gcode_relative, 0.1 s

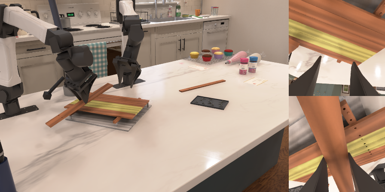R 306 -79 841, -15 49 -86, -98 -19 6, 34. L 349 100 876, 23 -51 -83, 80 59 -15, 47. Camera 1176 -420 1209, -75 55 -37, 60 80 -3

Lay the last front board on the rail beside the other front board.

T1 G91 G1 X5.4 Y0.0 Z2.3 A-1.4 B0.7 C-4.3 S31.0
T2 G91 G1 X14.9 Y18.6 Z-1.9 A0.9 B1.8 C6.1 S47.4
